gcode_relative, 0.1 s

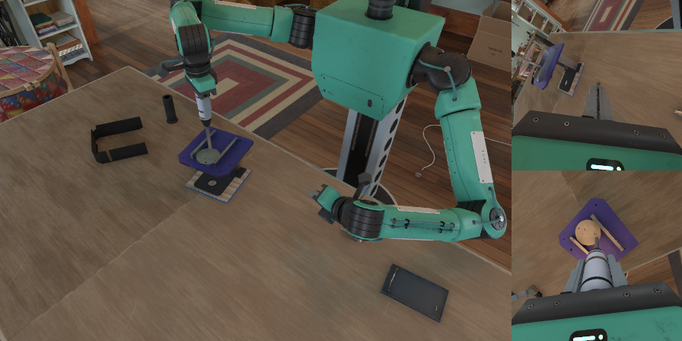R 559 -239 285, -1 1 -100, -34 -94 0, 36. L 508 126 137, -32 -81 -49, -33 58 -74, 2. Base. Camera 1095 444 883, -52 -48 -70, -66 75 -2

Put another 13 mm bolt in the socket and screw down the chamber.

T1 G91 G1 X0.0 Y0.0 Z0.0 A0.0 B0.0 C0.0 S26.3
T2 G91 G1 X0.6 Y-8.0 Z2.2 A0.1 B3.6 C1.9 S0.0
